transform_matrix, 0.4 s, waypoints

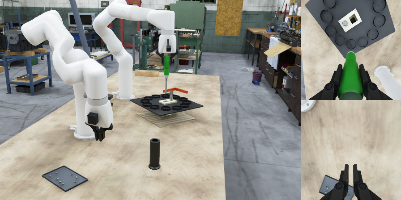R 222 -570 122, -6 21 -98, 99 -8 -8, 9. L 371 136 306, 1 -1 -100, -97 -23 -1, 34. Camera 630 -1581 596, -19 94 -29, 98 21 2
right matrix: 0.096 0.994 -0.059 0.222 0.975 -0.082 0.206 -0.570 0.200 -0.077 -0.977 0.122; gripper: 0.009
left matrix: 0.235 -0.972 0.011 0.371 -0.972 -0.235 -0.009 0.136 0.011 -0.008 -1.000 0.306; gripper: 0.034

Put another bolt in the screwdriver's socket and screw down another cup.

right matrix: 0.156 0.988 -0.011 0.161 0.987 -0.156 -0.039 -0.698 -0.041 -0.005 -0.999 0.059
left matrix: 0.235 -0.972 0.011 0.371 -0.972 -0.235 -0.010 0.136 0.012 -0.009 -1.000 0.307; gripper: 0.000
